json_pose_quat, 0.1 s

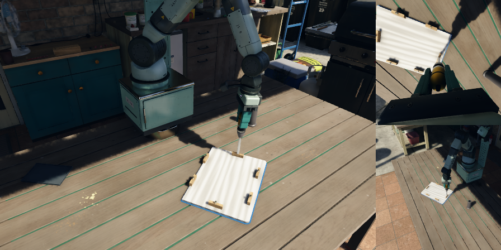R 366 151 173, -4 -7 -100, -89 46 0, 32. Camera 930 -479 697, -69 47 -55, 56 83 1
{"arm": {"position": [0.366, 0.151, 0.173], "rotation": [0.034, 0.517, -0.855, 0.019], "gripper": 0.032}}

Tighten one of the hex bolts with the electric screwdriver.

{"arm": {"position": [0.366, 0.151, 0.170], "rotation": [0.033, 0.517, -0.855, 0.020], "gripper": 0.001}}
